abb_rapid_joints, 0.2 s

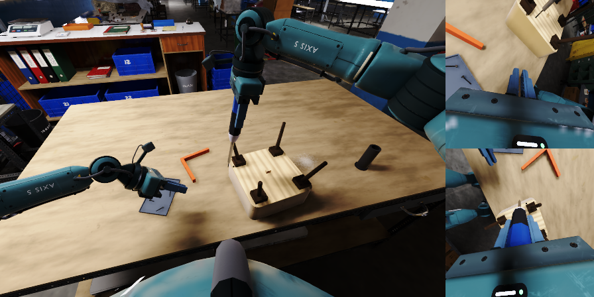R joints 97 13 -86 70 -81 94 -42, 526 -22 299, -3 10 -99, 99 17 -1, 31. L joints 50 62 -75 109 -78 36 -15, 431 138 110, 21 -74 -64, -70 -57 43, 6. Torso joints 405. Base. Head 2 43. Camera 112 3 578, 73 3 -68, 4 -100 0
T_ROB_R: MoveAbsJ [97.5,13.4,-85.6,69.8,-80.6,94.1,-42.5], vmax, fine, tool0;
T_ROB_R: g_MoveTo 31.4;
T_ROB_L: MoveAbsJ [50.1,62.0,-74.8,109.3,-77.7,35.7,-14.6], vmax, fine, tool0;
T_ROB_L: g_MoveTo 6.3;
Set_torso [404.7];
Set_base [0.0,0.0,0.0];
Set_head [2.0,43.1];

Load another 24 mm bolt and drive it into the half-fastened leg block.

T_ROB_R: MoveAbsJ [98.7,9.9,-88.1,62.4,-83.3,96.2,-46.8], vmax, fine, tool0;
T_ROB_R: g_MoveTo 0.3;
T_ROB_L: MoveAbsJ [54.7,61.9,-78.7,108.9,-84.5,40.0,9.4], vmax, fine, tool0;
T_ROB_L: g_MoveTo 8.1;
Set_torso [405.8];
Set_head [2.2,43.1];
